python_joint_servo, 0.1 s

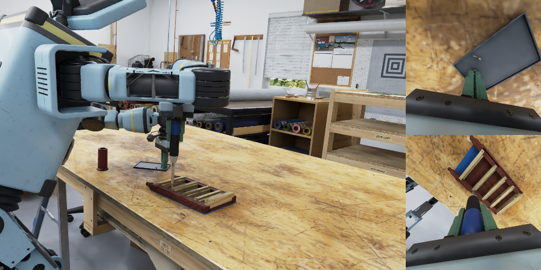R joints 117 55 -88 128 -87 93 12, 393 -226 211, 0 0 -100, 87 -49 0, 32. L joints 78 7 -56 65 45 -96 36, 571 65 15, 0 0 -100, 15 99 0, 2. Torso joints 423. Base. Camera -310 -1119 447, 67 72 -19, 74 -67 6
right.servo_j([2.037, 0.968, -1.530, 2.230, -1.513, 1.616, 0.208])
right.gripper.move(0.032)
left.servo_j([1.368, 0.116, -0.979, 1.132, 0.792, -1.675, 0.625])
left.gripper.move(0.002)
torso.move(0.423)
base.move(0.000, 0.000, 0.000)

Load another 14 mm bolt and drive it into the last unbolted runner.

right.servo_j([2.028, 0.963, -1.533, 2.227, -1.524, 1.609, 0.209])
right.gripper.move(0.000)
left.servo_j([1.367, 0.116, -0.979, 1.133, 0.792, -1.674, 0.626])
left.gripper.move(0.003)
